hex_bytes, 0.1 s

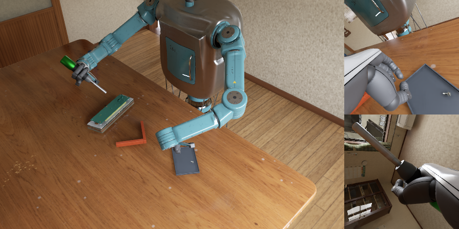R -396 732 1061, -39 17 -91, 51 -78 -36, 0, tips 35 64 103, 20 38 67, 6 38 66. L 16 1001 976, 14 98 12, 0 12 -99, 2, tips 18 -34 107, 18 -60 108, 6 -44 74. Base. Camera 1044, -1 64 77, 100 1 0

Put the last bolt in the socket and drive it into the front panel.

800800800800800800FFF80080080080080080080080080088286884876684D94EF99800800800800800800800800800800800800
